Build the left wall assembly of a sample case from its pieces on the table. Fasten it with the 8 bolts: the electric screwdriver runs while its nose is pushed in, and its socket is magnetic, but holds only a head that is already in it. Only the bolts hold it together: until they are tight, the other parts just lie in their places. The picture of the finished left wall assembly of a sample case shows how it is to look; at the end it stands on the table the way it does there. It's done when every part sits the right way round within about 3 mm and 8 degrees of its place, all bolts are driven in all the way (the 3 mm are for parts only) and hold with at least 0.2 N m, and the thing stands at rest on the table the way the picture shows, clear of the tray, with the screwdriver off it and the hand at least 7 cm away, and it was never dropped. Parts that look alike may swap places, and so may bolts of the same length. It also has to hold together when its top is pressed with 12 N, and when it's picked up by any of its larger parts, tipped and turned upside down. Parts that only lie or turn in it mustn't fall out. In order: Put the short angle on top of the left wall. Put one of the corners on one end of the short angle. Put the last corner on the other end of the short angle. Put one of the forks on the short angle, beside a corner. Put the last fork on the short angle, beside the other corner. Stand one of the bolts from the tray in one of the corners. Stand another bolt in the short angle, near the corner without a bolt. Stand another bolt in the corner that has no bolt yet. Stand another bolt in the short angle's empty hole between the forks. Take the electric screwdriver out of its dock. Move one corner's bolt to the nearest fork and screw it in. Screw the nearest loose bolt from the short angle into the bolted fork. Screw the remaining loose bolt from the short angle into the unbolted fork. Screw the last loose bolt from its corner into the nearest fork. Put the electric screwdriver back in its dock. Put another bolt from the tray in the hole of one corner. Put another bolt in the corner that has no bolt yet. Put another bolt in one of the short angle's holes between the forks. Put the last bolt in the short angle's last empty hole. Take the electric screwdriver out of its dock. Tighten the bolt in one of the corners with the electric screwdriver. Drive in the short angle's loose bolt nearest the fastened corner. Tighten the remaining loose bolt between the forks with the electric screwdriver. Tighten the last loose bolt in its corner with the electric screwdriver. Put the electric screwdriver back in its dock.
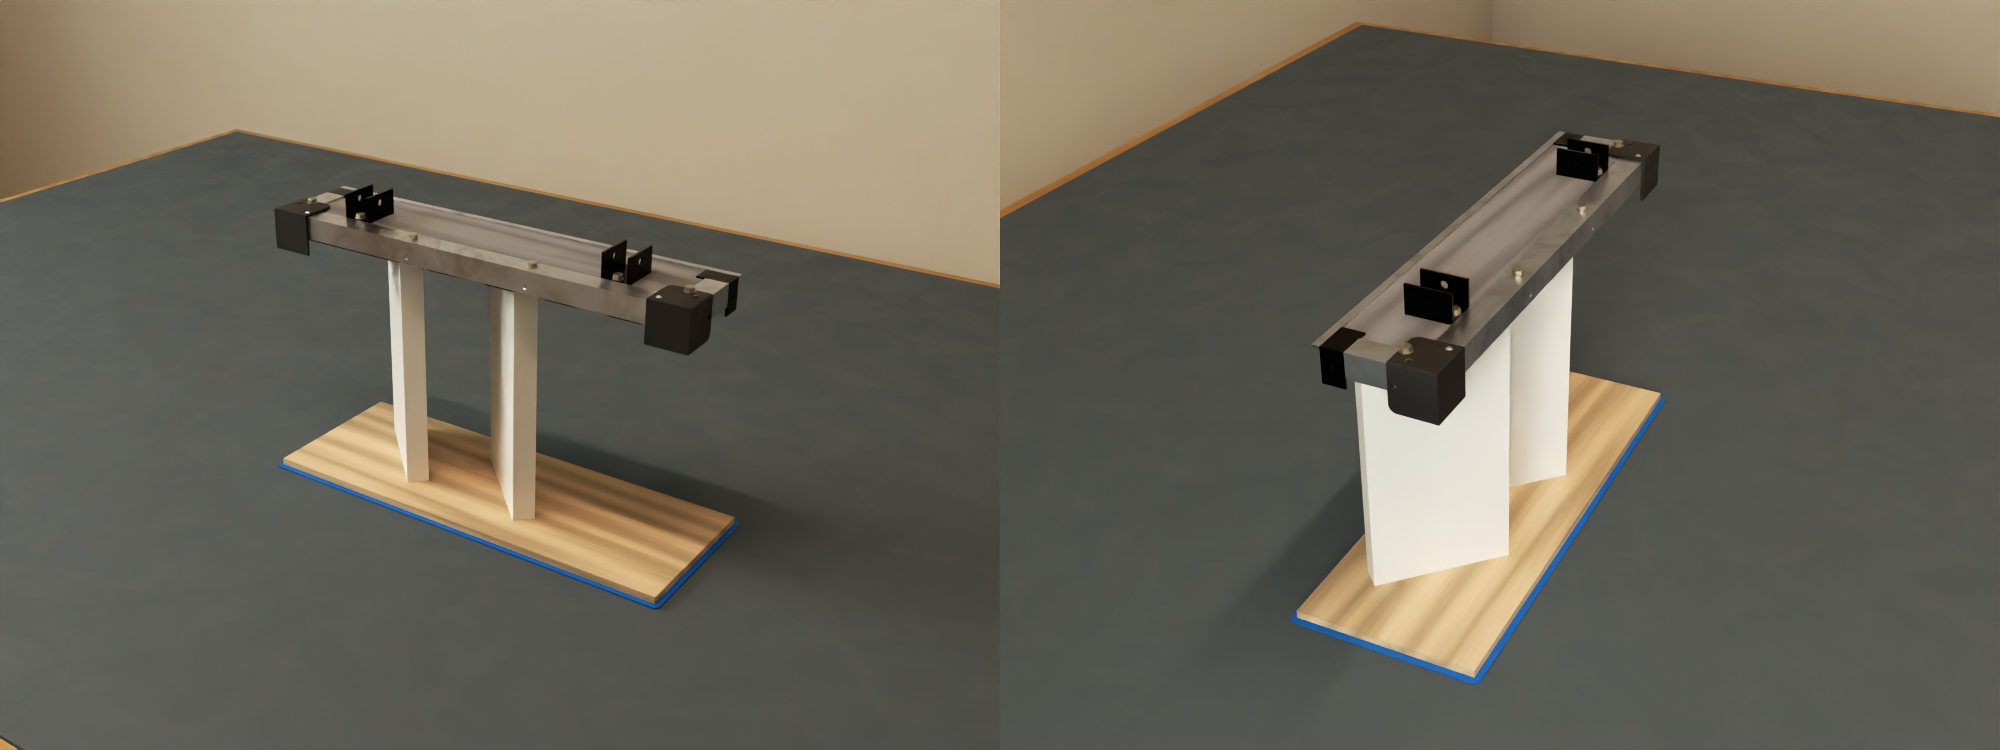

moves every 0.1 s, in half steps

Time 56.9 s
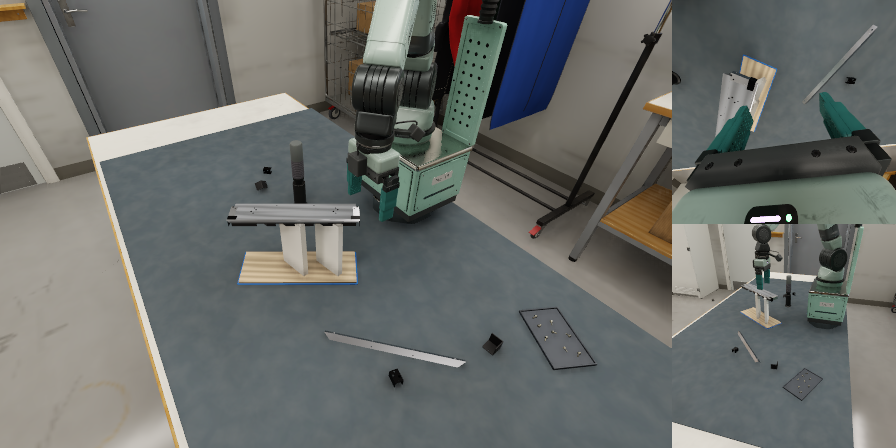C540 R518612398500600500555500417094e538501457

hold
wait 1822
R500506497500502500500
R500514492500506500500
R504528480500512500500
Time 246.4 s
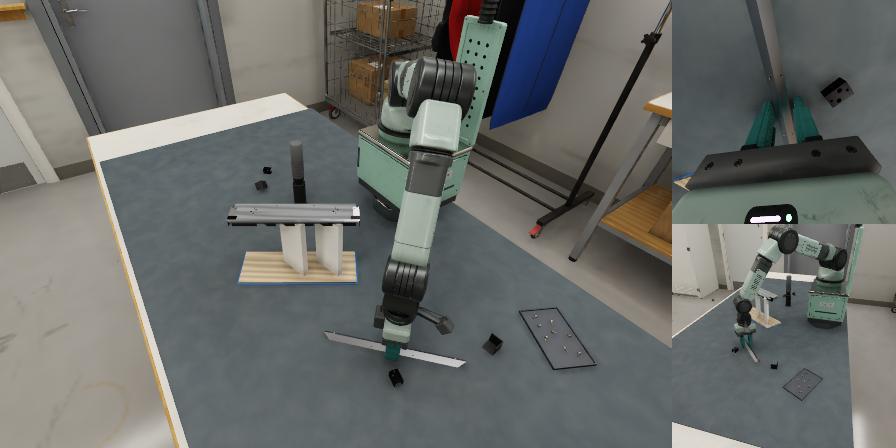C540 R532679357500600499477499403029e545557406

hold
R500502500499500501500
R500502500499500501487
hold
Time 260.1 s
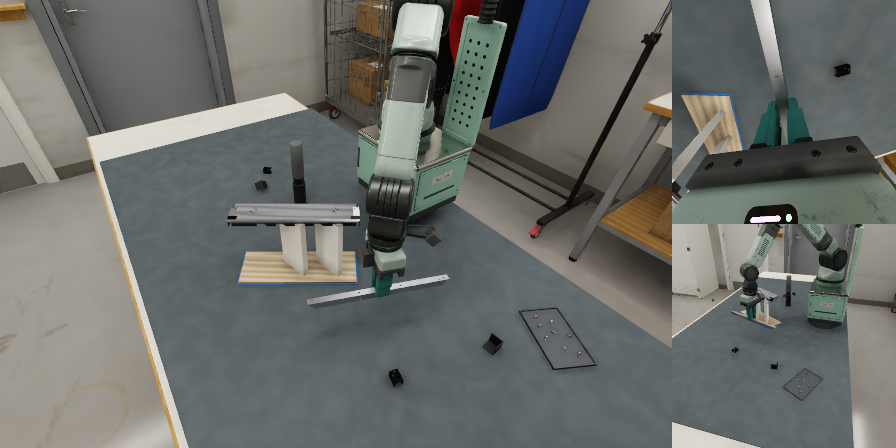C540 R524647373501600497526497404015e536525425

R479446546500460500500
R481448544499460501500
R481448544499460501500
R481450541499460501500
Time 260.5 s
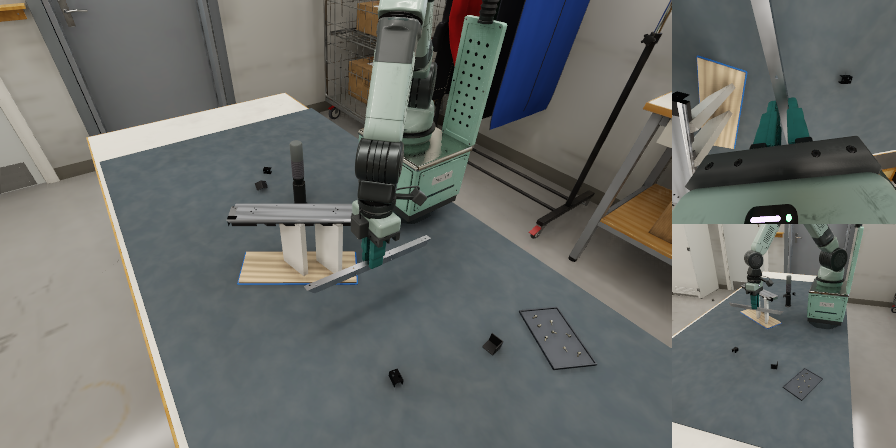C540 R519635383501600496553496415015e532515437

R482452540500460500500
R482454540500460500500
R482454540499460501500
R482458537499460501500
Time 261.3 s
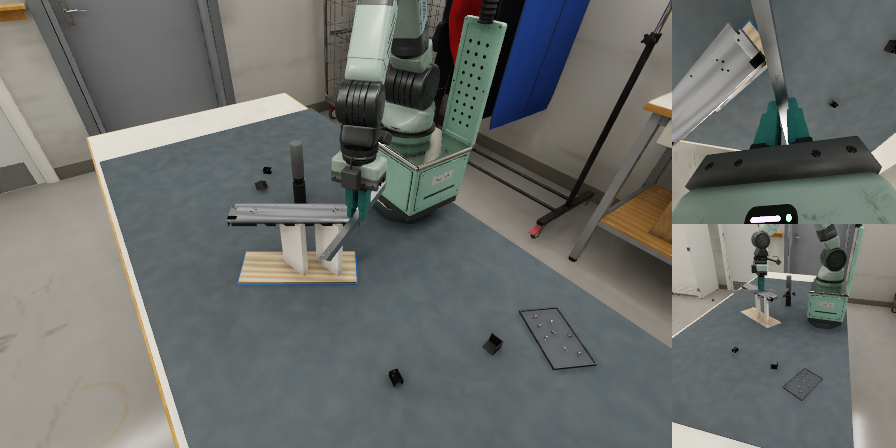C540 R512618398502600494591496458015e528503458

R481472533497458503500
R481476530497460503500
R483478529499460501500
R483478529500460503500
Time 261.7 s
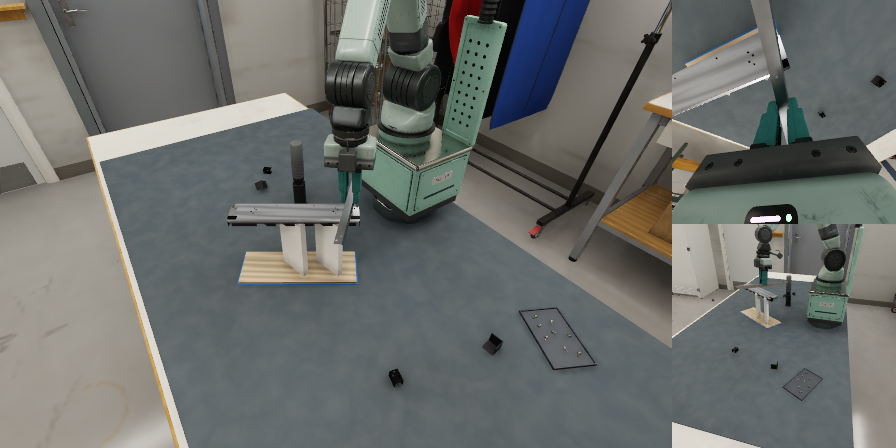C540 R508613405502600493599497486015e528500466

R483480529498460504500
R480484526498460504500
R480488523497458503500
R479490522497460503500
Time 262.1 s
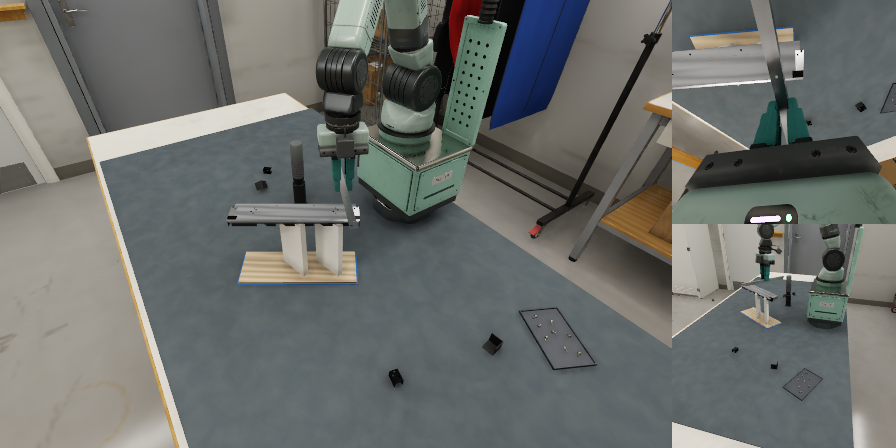C540 R504609410502600492599499516015e529498471

R479492522498460504500
R479496522498460504500
R479498522498460504500
R476500519498460504500
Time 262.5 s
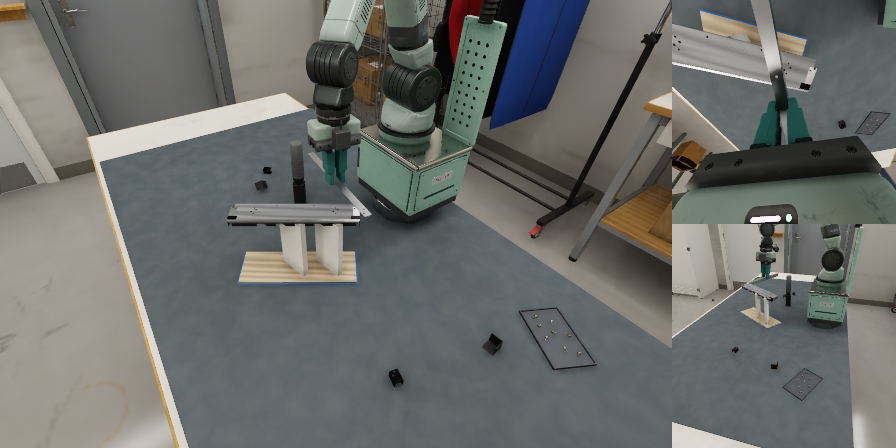C540 R500608414502600491590502543015e529497475

R474502518498460504500
R474504516498460504500
R474506516498460504500
R474510516497460506500
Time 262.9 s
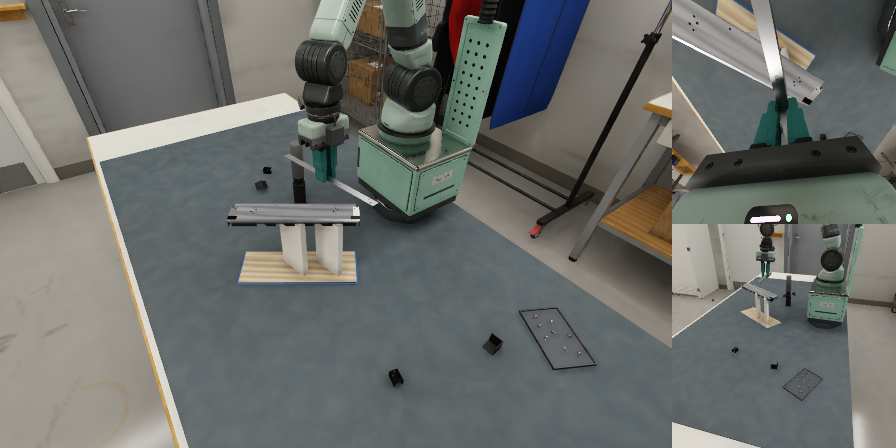C540 R495609418502599490574505567015e526498476

R472512517497458506500
R474514516497460506500
R472514514498460504500
R471518515500460506500
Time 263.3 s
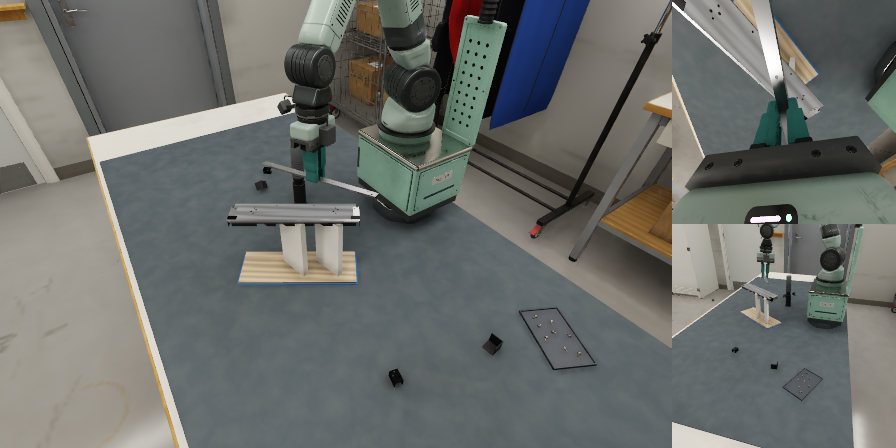C540 R489612421502599489551509585015e522499478

R470520514498460507500
R471524515497462506500
R469528517497460506500
R470530514498462507500
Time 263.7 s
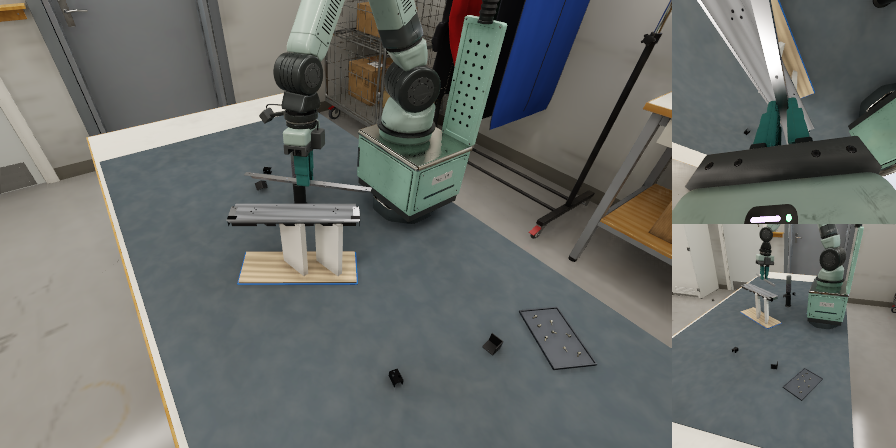C540 R483617424501599487524512596015e515501479

R468532513498462507500
R474536510498468504500
R480542507500478503500
R490538504500488503500
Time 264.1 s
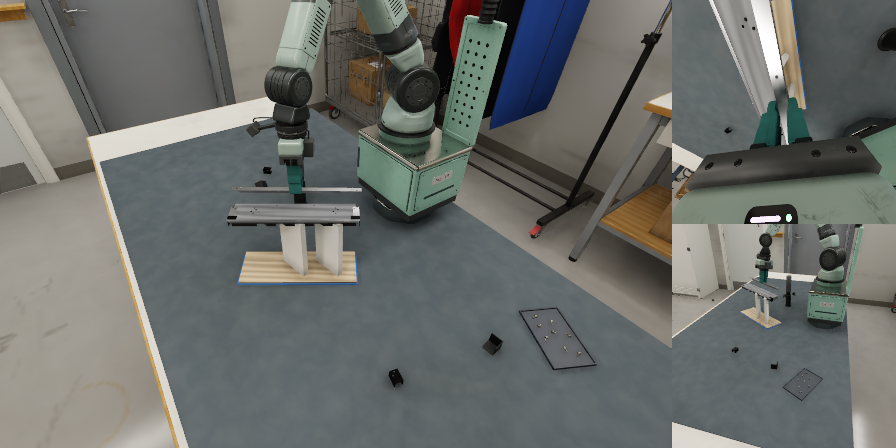C540 R477624426501599487502513599015e507505479

R497530503
R500520503
R501512501
R500506500
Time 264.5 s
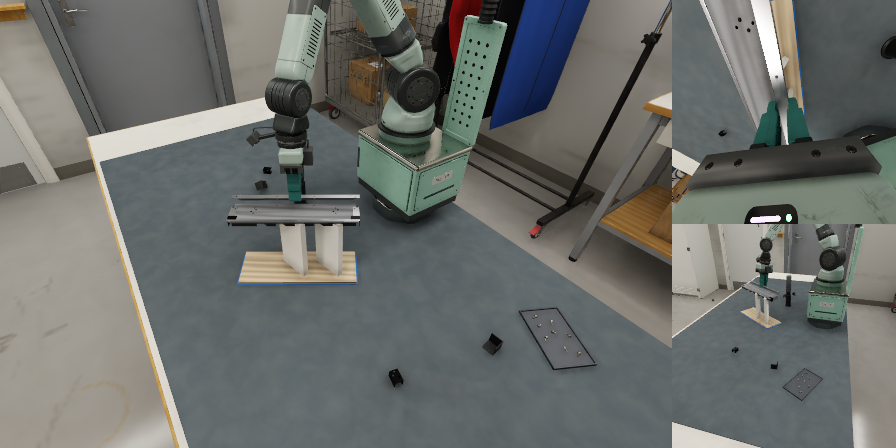C540 R477629427500599486499514599015e504507478

hold
hold
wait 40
R499504501
R496510498
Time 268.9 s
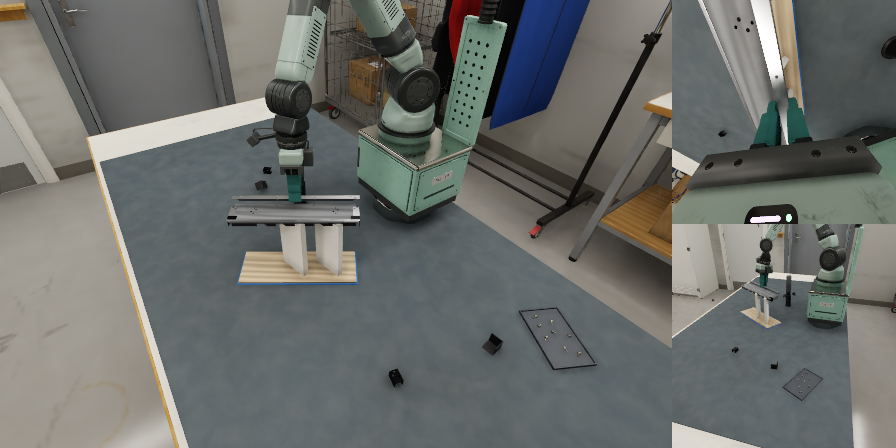C540 R477630427500599486499514599015e503507478

R497514497
R499514496
R499510496
R499506496
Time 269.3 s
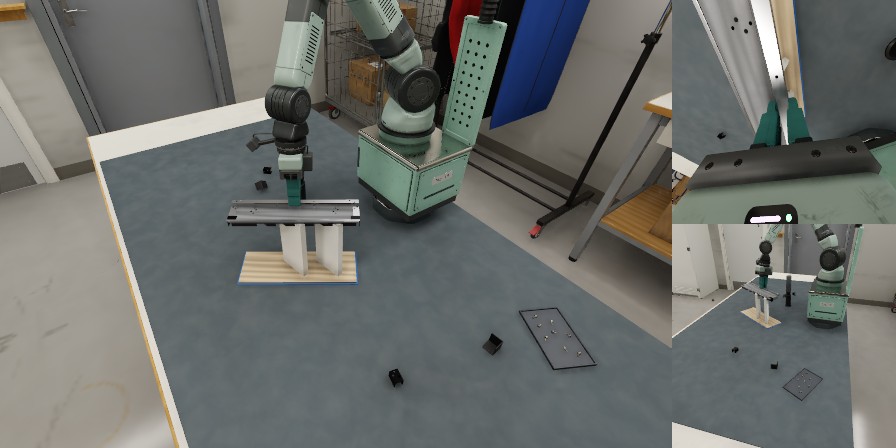C540 R476632426500599486499514599015e501509476

hold
R499502499
hold
hold
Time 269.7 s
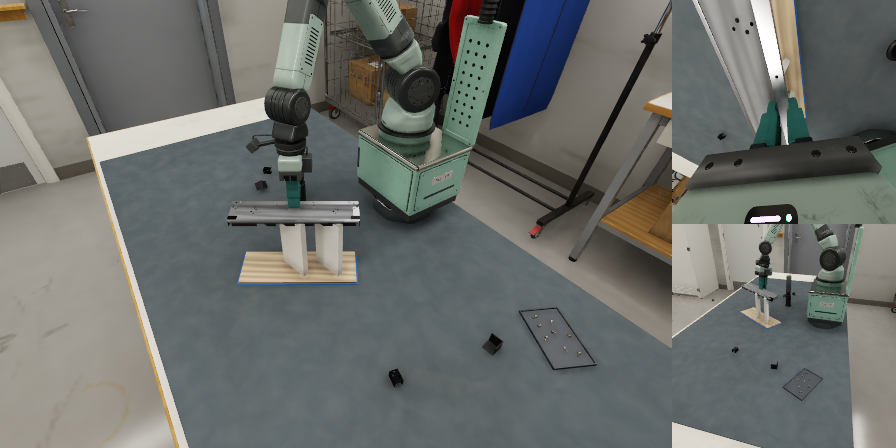C540 R476633426500599486499514599015e501509476

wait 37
R499500499494500500500
R499500499490500501514
R499500499493500501503
hold
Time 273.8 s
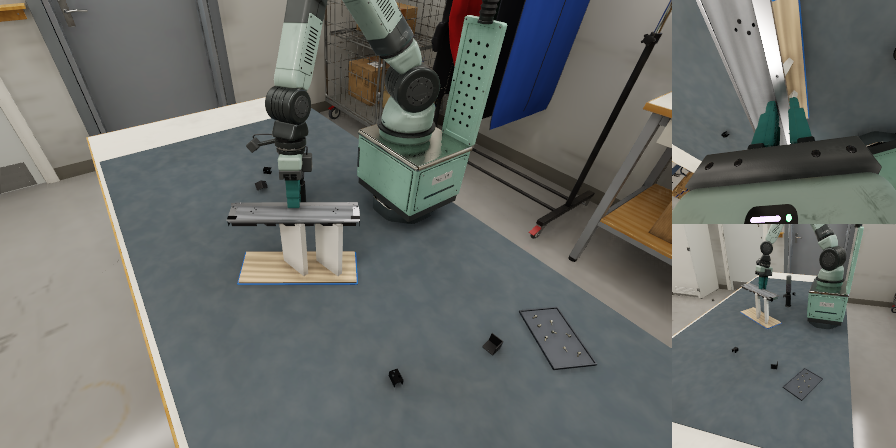C540 R476633425500598482499518598018e500509478

hold
R501500499
hold
hold
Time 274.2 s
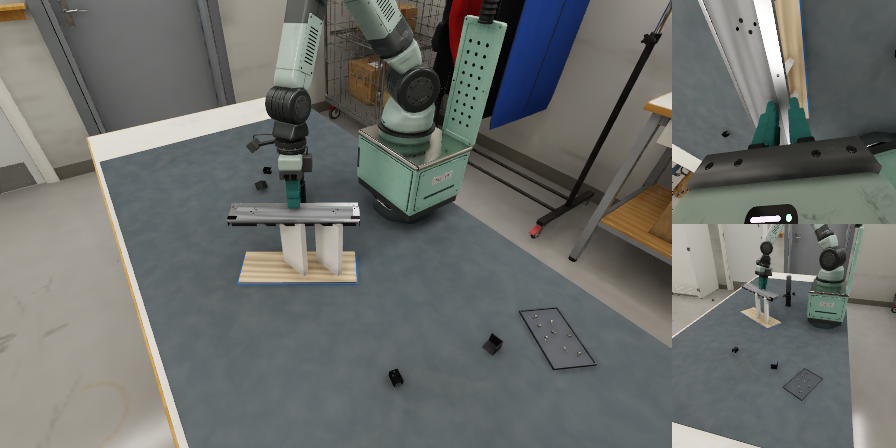C540 R476633425500598482499518598018e500509477

hold
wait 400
R499494501
R498486504499500499500
R499472511
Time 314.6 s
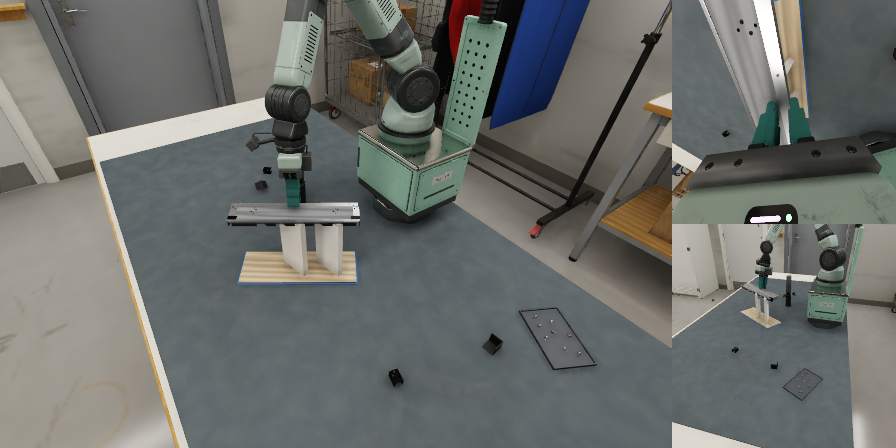C540 R476632425500598482499518598018e501509479

R499462517499500499538
R483464529500510497500
R458476540500522497500
R439492549500530494500
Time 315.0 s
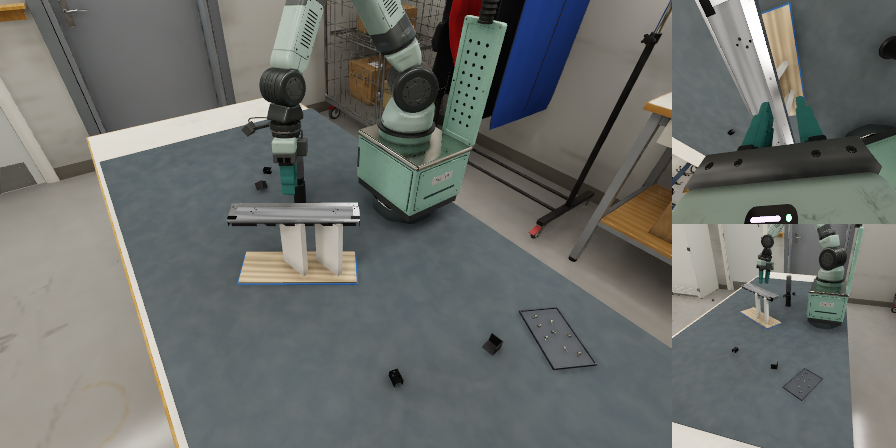C540 R472625431500598481506519598041e504506485

R432502559502536493500
R432514564502540493500
R434520570502540493500
R438530577503538494500
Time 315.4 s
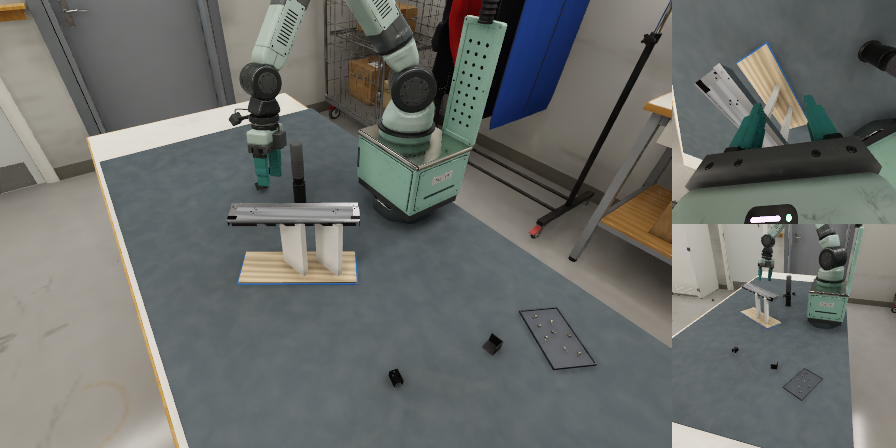C540 R458627444501598482533517593056e499509491

R440536586503538494500
R444542593506540495500
R451546595506538495500
R457552595507536496500
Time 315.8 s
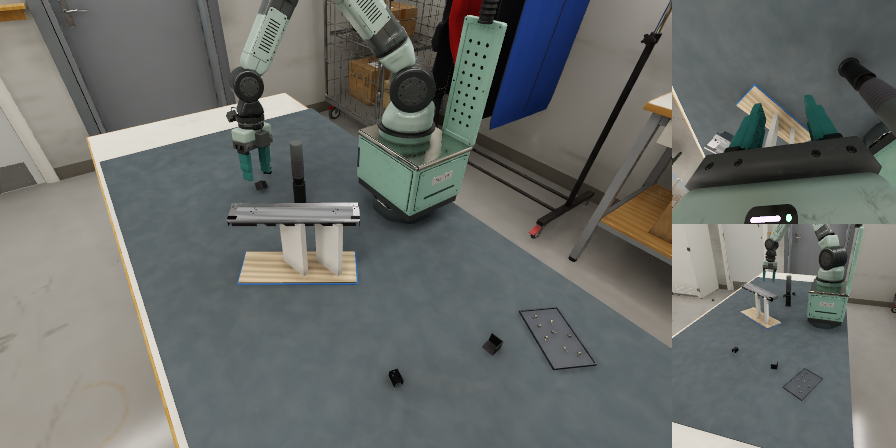C540 R446635462500599485558512581056e491514497

R461558597507534496500
R470562595507532496500
R475564595509532498500
R482562594509530498500
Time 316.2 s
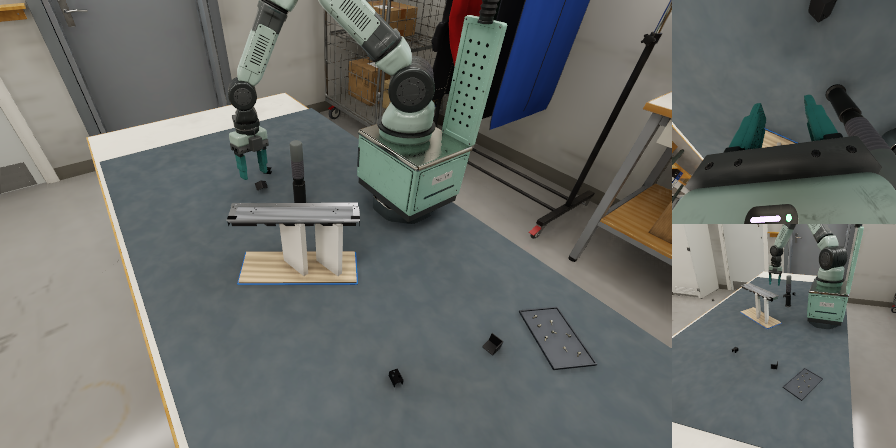C540 R440648481500600490576506565056e484522502

R484564598509530498500
R491564594509528498500
R495564590510526499500
R500556575510520499500
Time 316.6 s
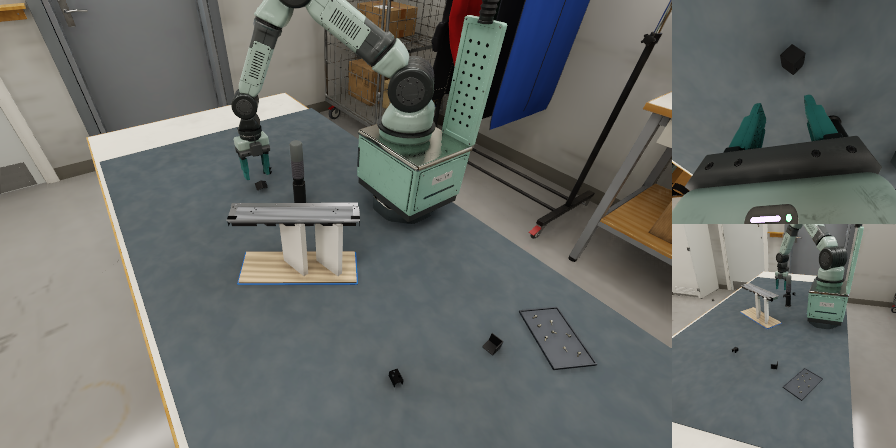C540 R437661501501600496587501549056e477531508

R499542555507514499500
R498526534504510499500
R497518524503508500500
R498510513503504500500
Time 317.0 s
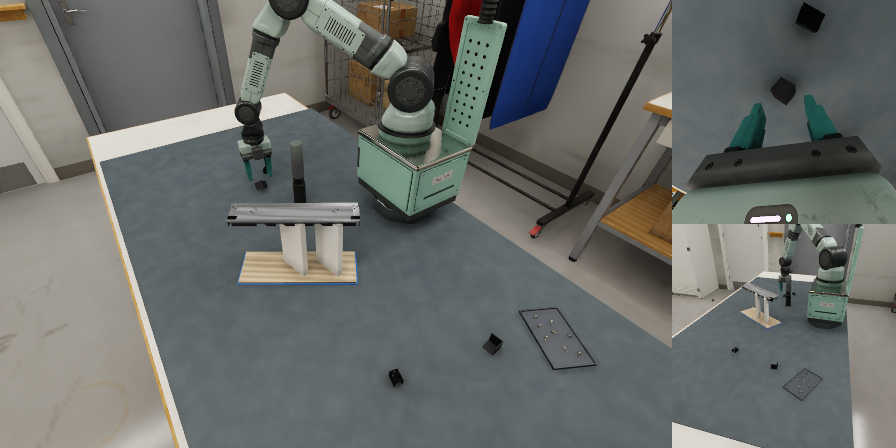C540 R437668510501600500591499541056e474537510

R500508508
R501504504500502500500
R501502501500502500500
hold
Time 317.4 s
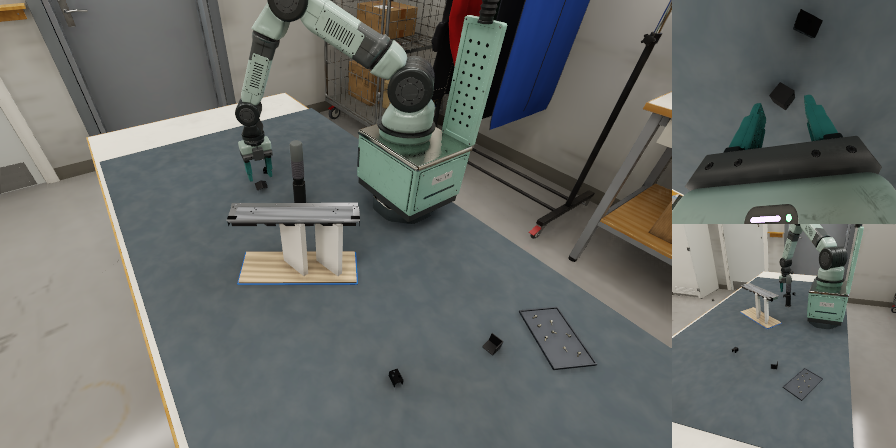C540 R437669511501600500592499540056e474538510

R500500500
Re499500493
hold
hold
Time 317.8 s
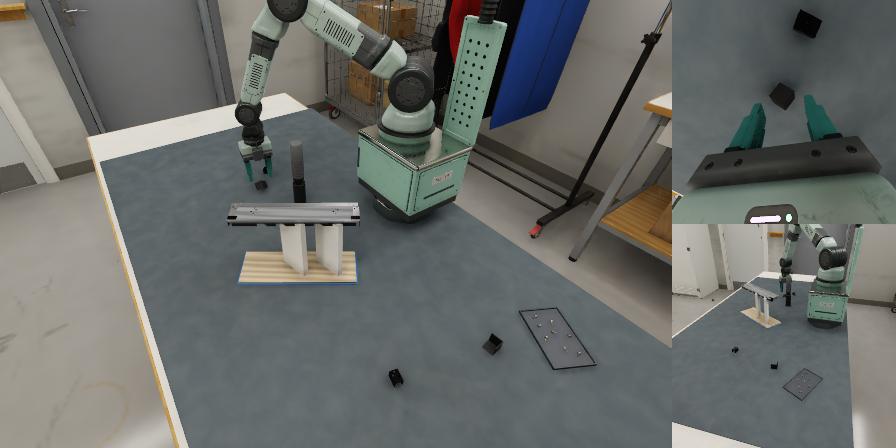C540 R437669511502600500592498540056e473538509

hold
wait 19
R500504500
R500510500
R499522501500498500500
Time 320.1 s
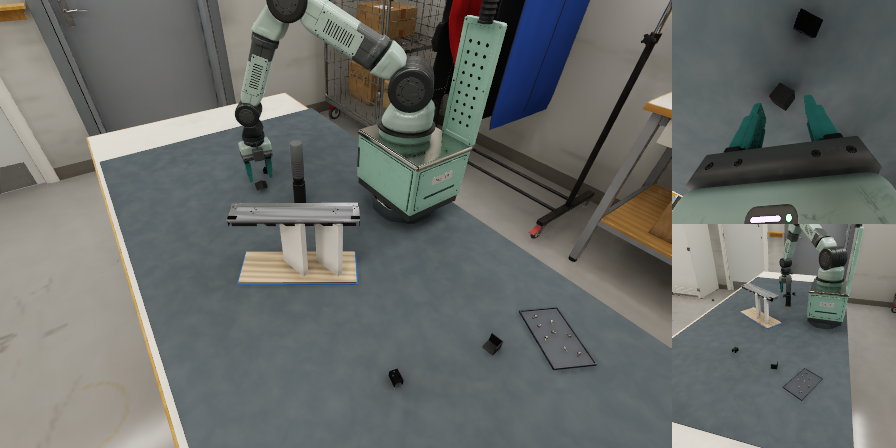C540 R437670511502600500592498540056e473538509

R496532501501498501500
R496536501501498501500
R497530500
R499522501
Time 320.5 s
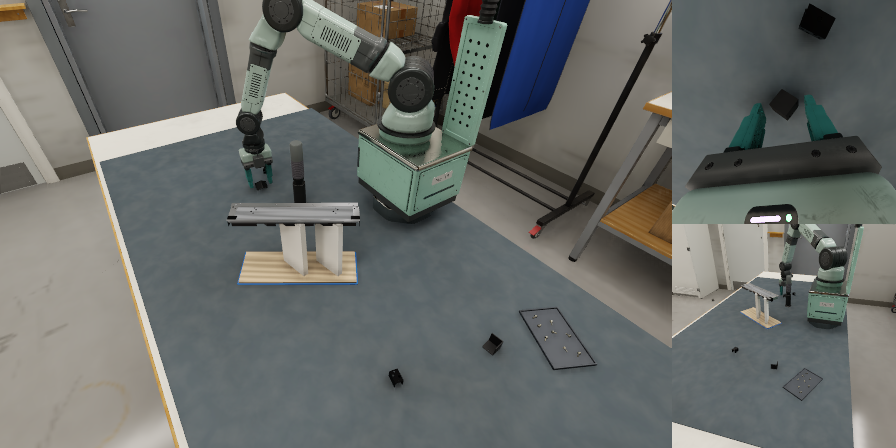C540 R436676511501600501591499541056e470543509

R500514500
R500508500500498503500
R500504500
R500502500500500500500
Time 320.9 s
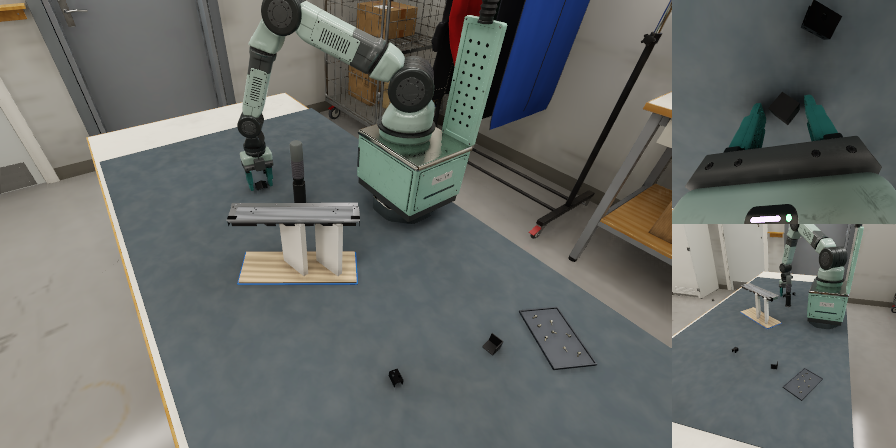C540 R436678511500600501591500542056e469545509

hold
R500500500500500500460
R500500500500500500460
R500500500500500500460
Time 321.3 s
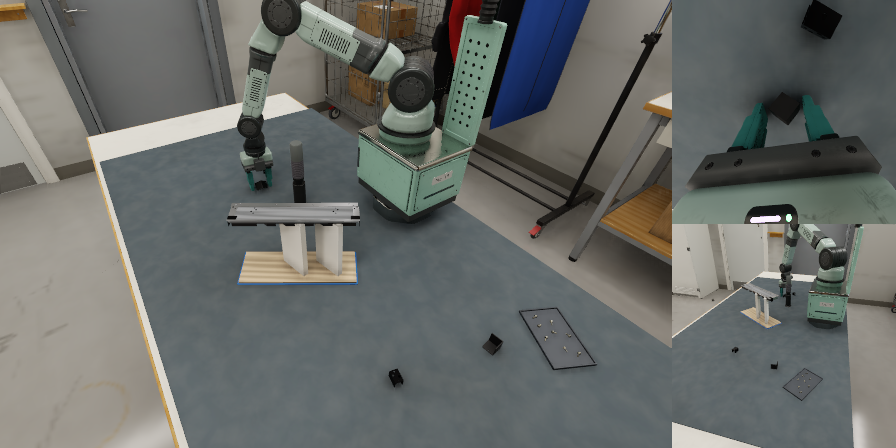C540 R436678511500600501591499542043e469545509

R500500500500500500460
R500498500500500500490
R500498500500500500490
R500500500500500500490
